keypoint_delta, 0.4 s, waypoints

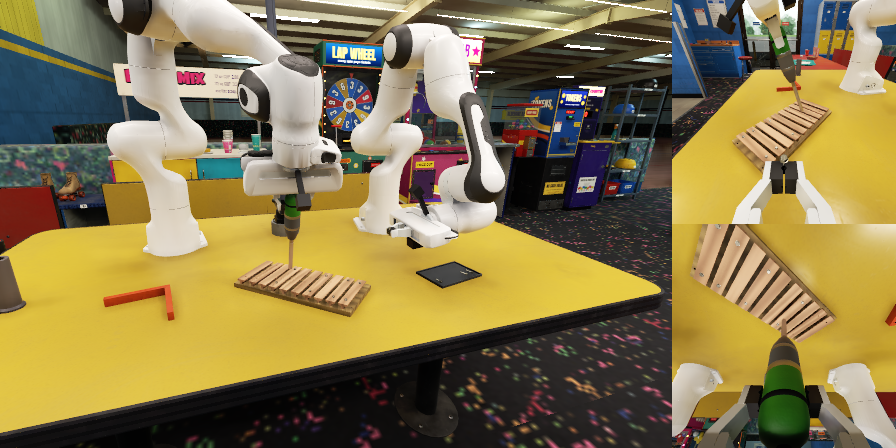R -91 176 697, -10 93 34, -95 0 -30, 36. L 145 267 781, -95 11 -29, -29 0 96, 2. Camera 401, 0 30 95, 100 -1 0

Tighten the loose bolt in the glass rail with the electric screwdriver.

R444477549490516416558516437 L500500500502500495499500504
